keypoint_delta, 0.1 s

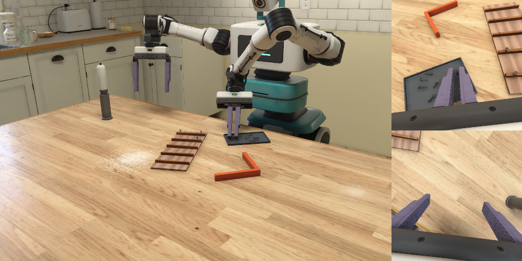R -191 387 1516, -5 97 -23, -97 0 23, 117. L 113 495 1259, -11 67 -73, -99 1 16, 11. Base. Camera 1275, -1 35 94, 100 3 0

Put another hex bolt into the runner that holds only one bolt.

R500500500 L500500500505500499495500501 B500500500
